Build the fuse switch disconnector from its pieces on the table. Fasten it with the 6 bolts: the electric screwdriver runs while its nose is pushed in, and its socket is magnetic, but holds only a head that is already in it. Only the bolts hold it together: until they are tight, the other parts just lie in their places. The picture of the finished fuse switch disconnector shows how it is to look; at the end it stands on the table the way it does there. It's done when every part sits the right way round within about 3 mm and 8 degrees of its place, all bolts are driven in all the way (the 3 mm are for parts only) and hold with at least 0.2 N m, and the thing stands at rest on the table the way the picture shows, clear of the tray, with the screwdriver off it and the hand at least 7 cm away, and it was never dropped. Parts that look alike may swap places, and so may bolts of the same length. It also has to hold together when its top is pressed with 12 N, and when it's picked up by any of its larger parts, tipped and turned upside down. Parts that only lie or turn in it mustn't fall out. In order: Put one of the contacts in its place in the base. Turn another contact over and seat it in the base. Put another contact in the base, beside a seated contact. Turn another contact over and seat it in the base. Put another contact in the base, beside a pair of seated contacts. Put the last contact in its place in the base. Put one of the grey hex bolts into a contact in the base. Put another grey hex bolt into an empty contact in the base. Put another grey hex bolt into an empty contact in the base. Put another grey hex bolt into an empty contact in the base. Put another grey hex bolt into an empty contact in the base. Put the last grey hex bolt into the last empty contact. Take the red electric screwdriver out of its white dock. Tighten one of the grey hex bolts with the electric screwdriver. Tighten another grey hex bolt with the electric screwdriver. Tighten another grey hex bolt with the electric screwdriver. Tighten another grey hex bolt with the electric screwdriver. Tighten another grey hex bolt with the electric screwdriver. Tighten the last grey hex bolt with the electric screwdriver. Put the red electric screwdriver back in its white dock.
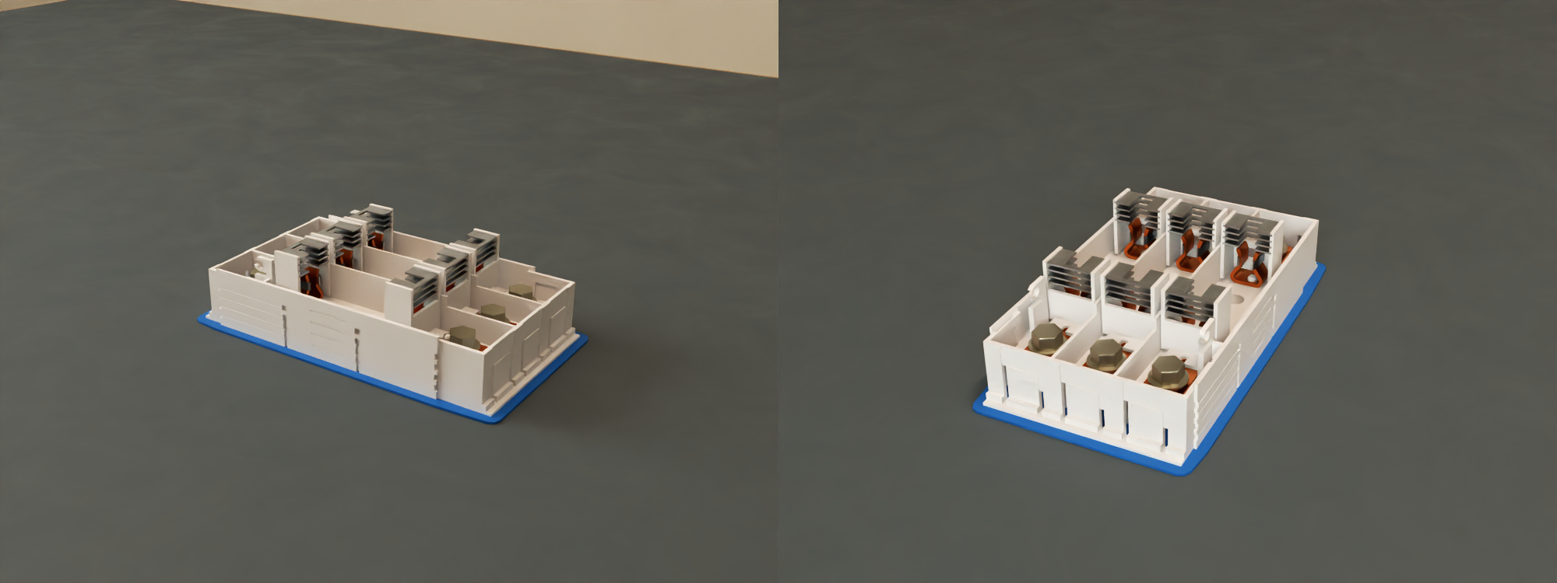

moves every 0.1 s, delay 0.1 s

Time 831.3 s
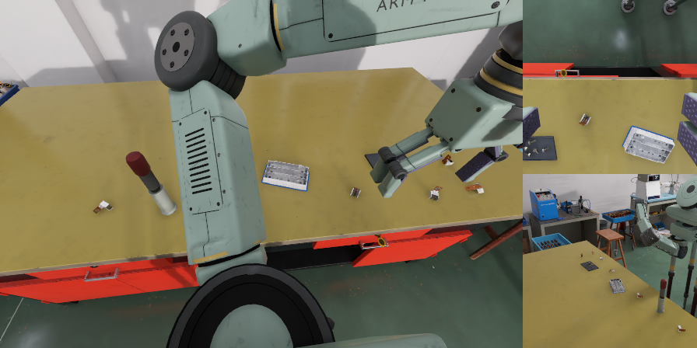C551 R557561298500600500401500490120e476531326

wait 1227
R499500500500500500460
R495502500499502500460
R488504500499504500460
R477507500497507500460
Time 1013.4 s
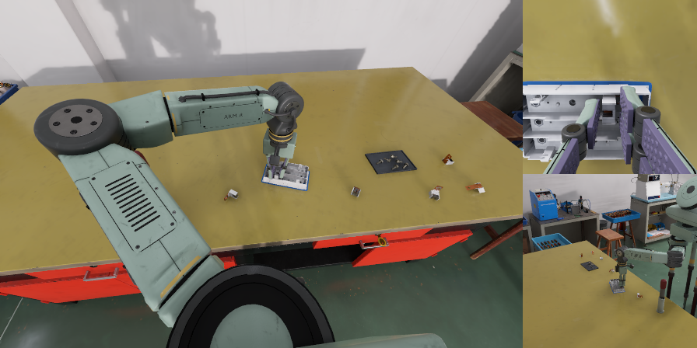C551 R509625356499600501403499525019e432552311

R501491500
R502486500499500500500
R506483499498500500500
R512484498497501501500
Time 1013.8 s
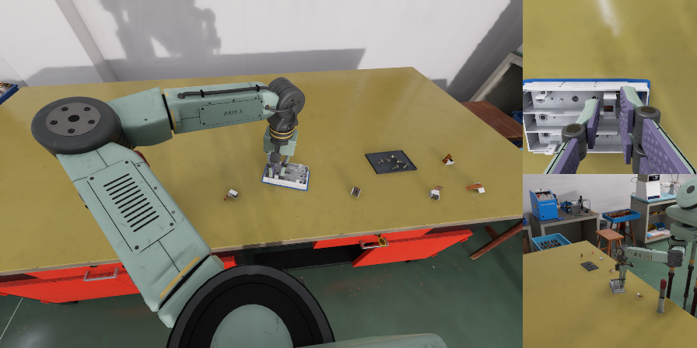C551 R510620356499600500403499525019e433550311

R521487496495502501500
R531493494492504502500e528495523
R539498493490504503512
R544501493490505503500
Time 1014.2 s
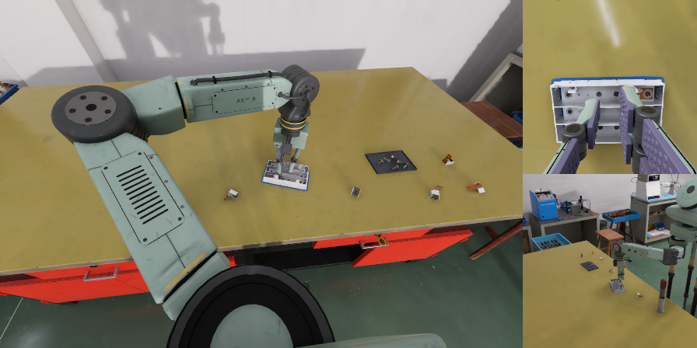C551 R520616354497600491404500528019e444548320

R547503493489505503500
R548504493489505504500e552508529
R549504492489505504500
R548503491489505504500
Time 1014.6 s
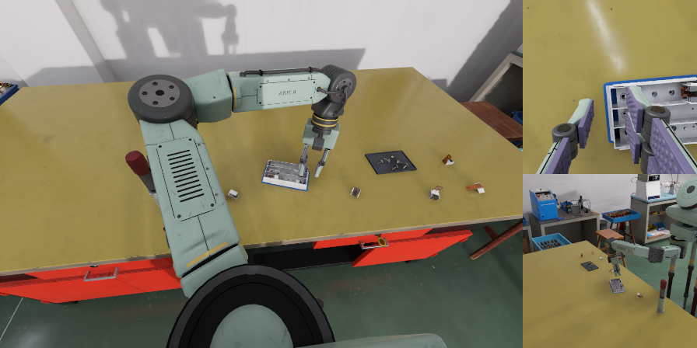C551 R539617351491597477406499535031e465552331

R549503490489505504500e556512519
R548504490490505504500
R548504489490505504500
R541504491491505504500e553512506
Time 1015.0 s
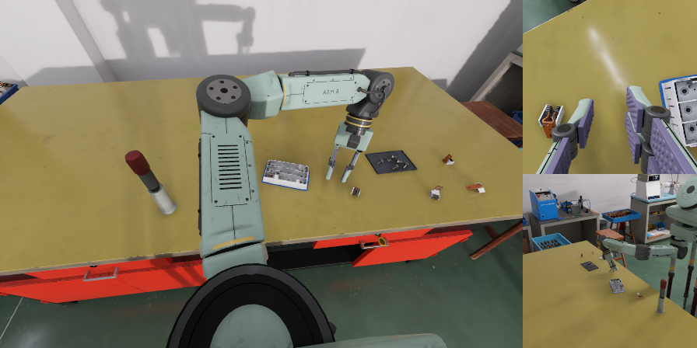C551 R559618347483591463409500542031e488558338

R533503493493504503500
R523501495495503502500
R514501497497501501500
hold
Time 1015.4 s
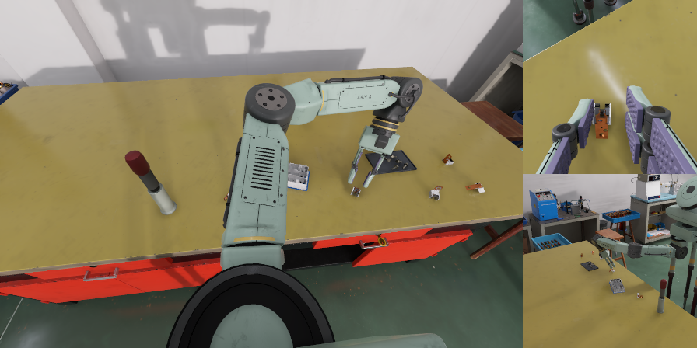C551 R570619344477586455411500546031e501561338

R501500500500500500500
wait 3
R500500500
hold
hold
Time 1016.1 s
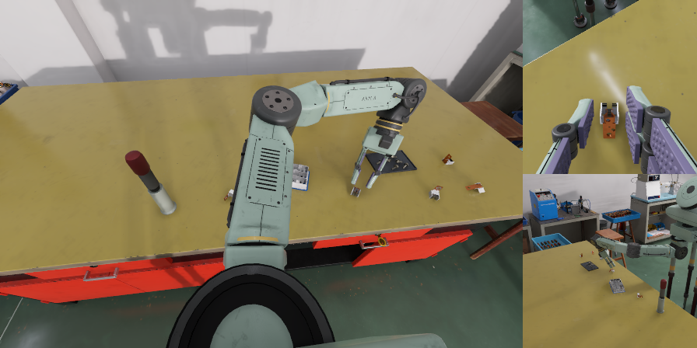C551 R572619344476586455411500547031e503561338

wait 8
R500502500
R501505500
R501509500
R500513500
R500515500
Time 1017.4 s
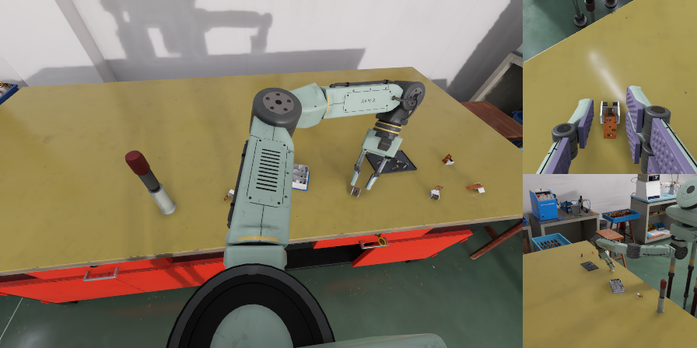C551 R572622344476586455411500546031e503562338

R500516500
R500514501e501504500
R500513501
R500509500
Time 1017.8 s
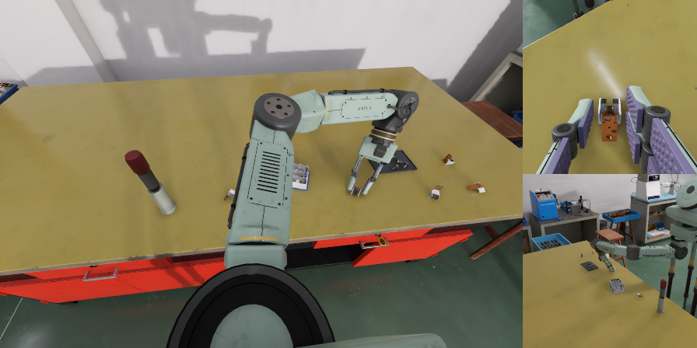C551 R572628344476586454411500546031e504565339

R500505500
hold
R500501501
R500501500500500500480
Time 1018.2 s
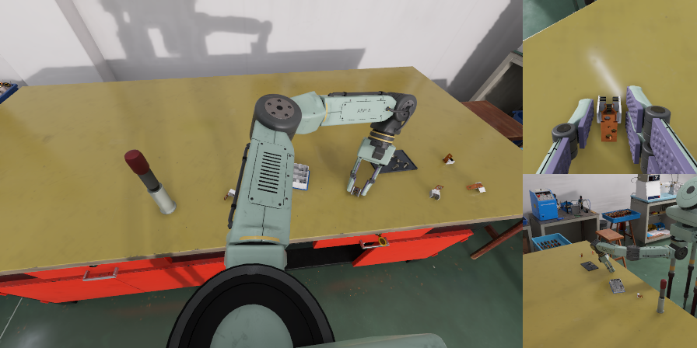C551 R572629344476586455411500547031e504566339

hold
hold
hold
hold
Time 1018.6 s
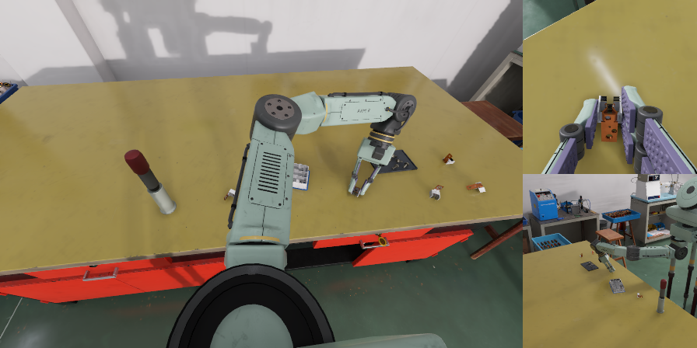C551 R572630344476586454411500546021e504566339

hold
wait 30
R500498500
R500495500
R500489499
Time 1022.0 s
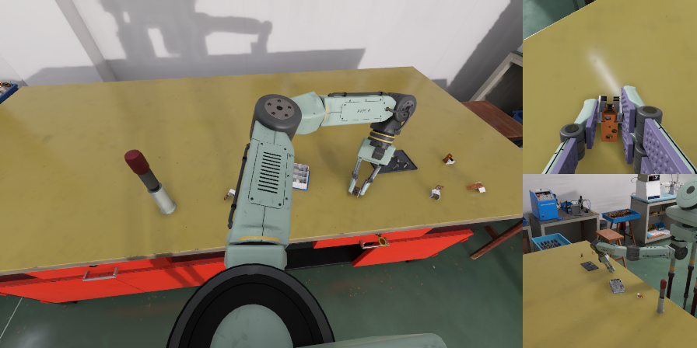C551 R572629344476586454411500546021e503566339

R500483499
R500479500502498499500
R499478503503495498500
R497481506506490497500e482481498
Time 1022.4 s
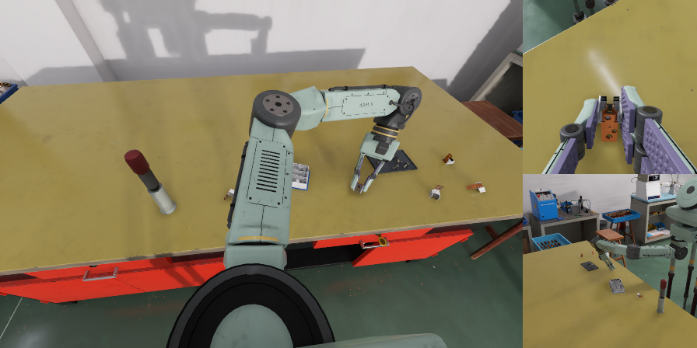C551 R572623344477586455411500546021e502563339

R494486510510485496500
R492492512514481496500
R491497513516477496500
R491498514517475497500
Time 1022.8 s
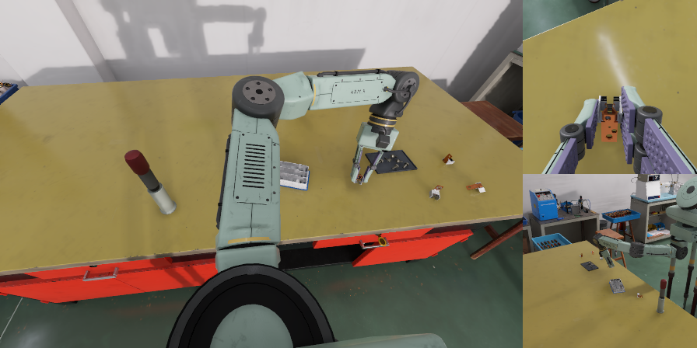C551 R570618348491594466403500524021e489554337

R491499514518474498500e471475490
R492499514519474500500e477481491
R492500514519475502500e484490494
R493500514518475504500e491500498
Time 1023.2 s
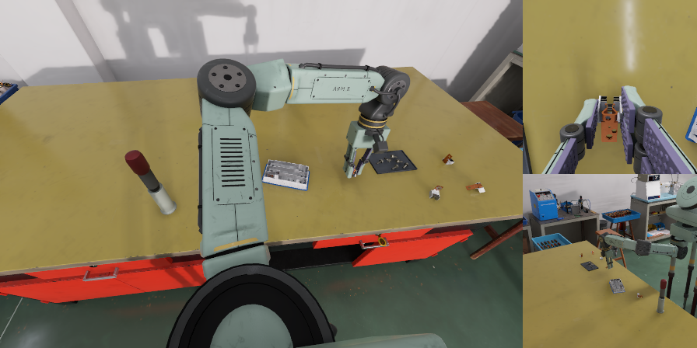C551 R566617354501600491401500487021e479547334

R494500514517475505500e499503501
R495501513516476506500e505503503
R495504511515478507500
R496510508511483506500
